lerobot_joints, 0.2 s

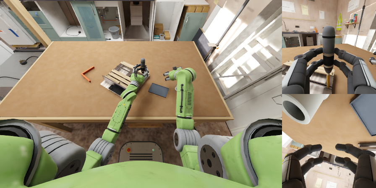R joints 5 -26 74 68 27 -81 -95, 631 -233 869, 74 0 -67, -26 92 -29, 30, tips 18 -23 131, 18 23 131, -18 23 131, -18 -23 131. L joints -21 -26 54 75 -3 -14 100, 635 -14 920, 94 -34 0, -34 -94 0, 24, tips 19 18 145, 18 -21 146, -18 -21 146, -18 19 146. Torso joints 587. Base. Head 0 58. Camera 101 -1 1419, 53 0 -85, 0 -100 0
{"right_j1.pos": 5.4, "right_j2.pos": -26.0, "right_j3.pos": 74.2, "right_j4.pos": 68.1, "right_j5.pos": 27.5, "right_j6.pos": -81.2, "right_j7.pos": -95.0, "right_grip.pos": 24, "right_thumb_x.pos": 18.3, "right_thumb_y.pos": -23.5, "right_thumb_z.pos": 130.9, "right_index_x.pos": 18.4, "right_index_y.pos": 22.9, "right_index_z.pos": 130.8, "right_middle_x.pos": -18.4, "right_middle_y.pos": 22.7, "right_middle_z.pos": 130.8, "right_ring_x.pos": -18.4, "right_ring_y.pos": -23.1, "right_ring_z.pos": 130.8, "left_j1.pos": -21.5, "left_j2.pos": -26.0, "left_j3.pos": 53.7, "left_j4.pos": 74.6, "left_j5.pos": -3.4, "left_j6.pos": -14.0, "left_j7.pos": 100.4, "left_grip.pos": 19, "left_thumb_x.pos": 18.8, "left_thumb_y.pos": 18.4, "left_thumb_z.pos": 145.3, "left_index_x.pos": 18.4, "left_index_y.pos": -21.2, "left_index_z.pos": 146.2, "left_middle_x.pos": -18.4, "left_middle_y.pos": -20.8, "left_middle_z.pos": 146.3, "left_ring_x.pos": -18.4, "left_ring_y.pos": 18.9, "left_ring_z.pos": 145.5, "t1.pos": 586.6, "forward.pos": 0.0, "left.pos": 0.0, "turn_left.pos": 0.0, "pan.pos": 0.0, "tilt.pos": 57.9}

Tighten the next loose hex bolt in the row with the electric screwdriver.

{"right_j1.pos": 5.4, "right_j2.pos": -26.0, "right_j3.pos": 74.2, "right_j4.pos": 68.1, "right_j5.pos": 27.5, "right_j6.pos": -81.2, "right_j7.pos": -95.0, "right_grip.pos": 24, "right_thumb_x.pos": 18.3, "right_thumb_y.pos": -23.5, "right_thumb_z.pos": 130.9, "right_index_x.pos": 18.4, "right_index_y.pos": 23.3, "right_index_z.pos": 130.9, "right_middle_x.pos": -18.4, "right_middle_y.pos": 22.5, "right_middle_z.pos": 130.8, "right_ring_x.pos": -18.4, "right_ring_y.pos": -23.2, "right_ring_z.pos": 130.7, "left_j1.pos": -21.5, "left_j2.pos": -26.1, "left_j3.pos": 53.8, "left_j4.pos": 74.7, "left_j5.pos": -3.2, "left_j6.pos": -14.2, "left_j7.pos": 100.3, "left_grip.pos": 7, "left_thumb_x.pos": 18.7, "left_thumb_y.pos": -12.5, "left_thumb_z.pos": 128.6, "left_index_x.pos": 18.4, "left_index_y.pos": 23.8, "left_index_z.pos": 117.2, "left_middle_x.pos": -18.4, "left_middle_y.pos": 24.2, "left_middle_z.pos": 117.3, "left_ring_x.pos": -18.4, "left_ring_y.pos": -23.0, "left_ring_z.pos": 119.6, "t1.pos": 586.6, "forward.pos": -0.1, "left.pos": -0.1, "turn_left.pos": 0.0, "pan.pos": 0.0, "tilt.pos": 57.9}
